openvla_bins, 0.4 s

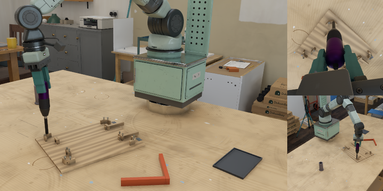R -328 -27 951, 9 94 33, 4 -33 94, 34. Camera 485, 2 -95 -33

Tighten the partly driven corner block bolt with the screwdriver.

128 128 128 128 128 128 0
